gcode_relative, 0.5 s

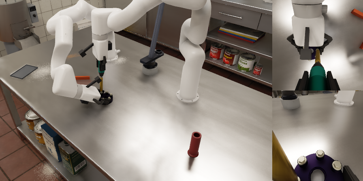R 404 14 23, -80 30 -52, 35 94 0, 83. L 387 -8 211, 4 -4 -100, -34 -94 2, 32. Camera 1080 886 861, -59 -55 -59, -68 73 0

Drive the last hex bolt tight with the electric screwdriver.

T1 G91 G1 X0.0 Y0.0 Z0.0 A0.0 B0.0 C0.0 S79.0
T2 G91 G1 X1.0 Y0.9 Z-0.5 A0.0 B0.0 C0.0 S0.0
